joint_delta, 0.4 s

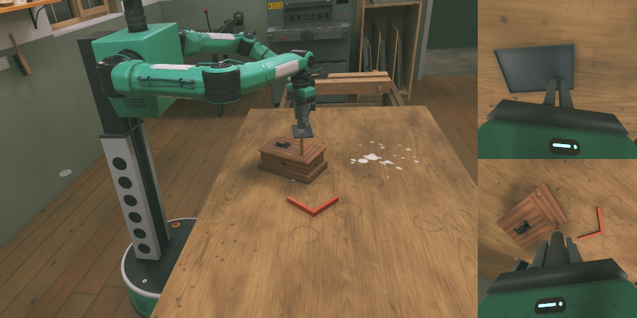R joints 90 19 -94 81 -89 86 22, 650 -44 270, 0 1 -100, 64 -77 -1, 35. L joints 74 50 -106 68 -89 60 -166, 641 453 27, 0 0 -100, 10 100 0, 8. Torso joints 706. Base. Camera 738 -1306 801, -23 85 -48, 97 21 -10

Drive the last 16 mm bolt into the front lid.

R496502498505495495503490 L500500500500500500500501 B500500500
